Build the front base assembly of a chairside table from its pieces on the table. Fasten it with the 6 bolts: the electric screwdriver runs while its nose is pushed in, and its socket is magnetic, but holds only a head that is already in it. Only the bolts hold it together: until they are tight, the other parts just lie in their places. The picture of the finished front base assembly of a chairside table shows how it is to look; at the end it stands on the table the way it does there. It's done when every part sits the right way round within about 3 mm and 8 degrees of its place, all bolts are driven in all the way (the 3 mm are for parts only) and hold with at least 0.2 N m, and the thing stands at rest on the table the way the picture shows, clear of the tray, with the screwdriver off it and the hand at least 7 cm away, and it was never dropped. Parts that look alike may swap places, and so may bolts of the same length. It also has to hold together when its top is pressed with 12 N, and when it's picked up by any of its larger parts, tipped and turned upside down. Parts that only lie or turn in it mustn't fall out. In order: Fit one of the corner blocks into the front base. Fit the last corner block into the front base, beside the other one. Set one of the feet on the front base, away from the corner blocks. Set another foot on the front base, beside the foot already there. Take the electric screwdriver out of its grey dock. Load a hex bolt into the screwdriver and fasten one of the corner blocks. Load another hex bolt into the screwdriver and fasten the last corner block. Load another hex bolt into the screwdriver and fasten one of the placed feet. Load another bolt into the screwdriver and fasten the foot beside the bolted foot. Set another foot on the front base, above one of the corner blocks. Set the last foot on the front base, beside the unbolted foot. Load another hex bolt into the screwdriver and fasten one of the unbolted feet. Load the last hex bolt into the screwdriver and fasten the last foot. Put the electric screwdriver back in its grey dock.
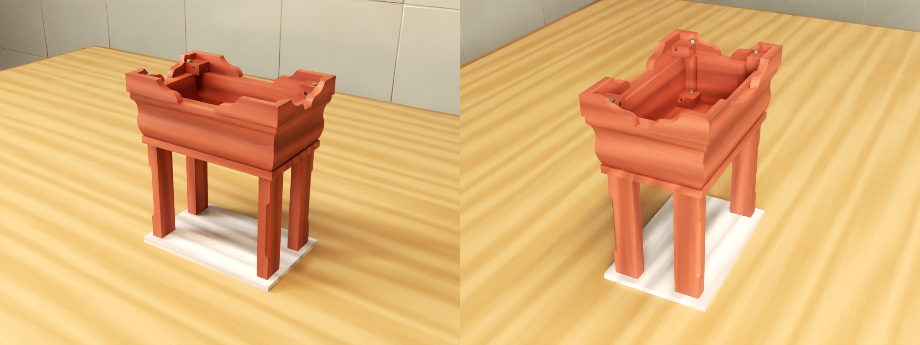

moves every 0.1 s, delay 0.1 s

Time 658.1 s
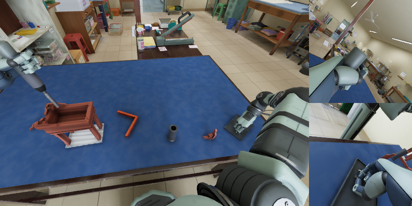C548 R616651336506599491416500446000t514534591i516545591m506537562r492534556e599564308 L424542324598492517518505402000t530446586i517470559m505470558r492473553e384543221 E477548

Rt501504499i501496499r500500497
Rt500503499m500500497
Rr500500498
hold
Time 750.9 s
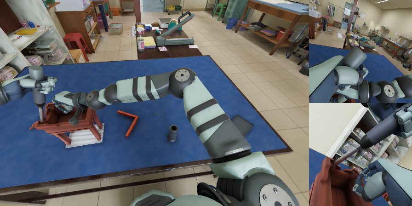C548 R403599329437578497427443537000t514534590i516542591m505537556r492535550e521559323 L424565324591538514518492402000t530447586i517469559m505470558r492473553e392531222 E477548

hold
Lt499497498
hold
Lt498496498m500491489
hold
Li501493488
Lt499498499
hold
hold
hold
hold
Lt499497498
hold
Lr499490491
hold
Lt499496498
hold
Lt499496497
hold
hold
hold
hold
Lt499496498
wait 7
Lt499495497
hold
hold
Lt498495497
hold
hold
hold
hold
Lr498489492
hold
hold
Lt499495496
hold
Lr500490491
hold
Lm501491489
hold
hold
hold
Lt498496498i502493488
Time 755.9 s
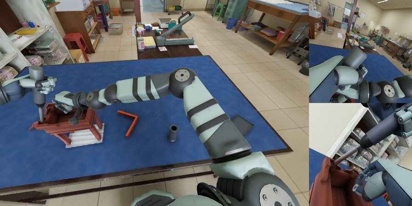C548 R403599329437578497427443537000t514534590i516542591m505537556r492535550e521559323 L424565324591538514518492402000t529446586i517469559m505470558r492473553e392531222 E477548

Lm500491489
hold
Lt499499499
Lt500499500
Lt500499500
hold
hold
hold
Lm499491489
hold
hold
hold
Li501493489
hold
hold
Lm501491489
Lt499498498
hold
Lt498497498
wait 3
Lt500498499
Lt500499499
hold
Lt499498499m500491488
hold
hold
Lt499497499
Li501493488
hold
Lt498497498
Lt498496498
hold
hold
Lm499491489
Lt499496497
hold
Lm500491489
Lt498496497
hold
Lt498495497
hold
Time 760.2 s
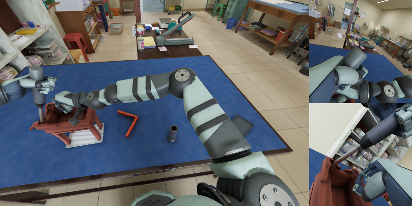C548 R403599329437578497427443537000t514534590i516542591m505537556r492535550e521559323 L424565324591538514518492402000t529445586i516469559m505470558r492473553e392531222 E477548

Lm501491489
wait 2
Rt501501500i500500501m500500501 Lt499495497
Rt501496505i498509509r500500501
Rt499478514i496528515m500500502r500500502
Rt497464514i496541511m500501503r500499504 Lr498489492
Rt498466508i498536503m500499505r500499504
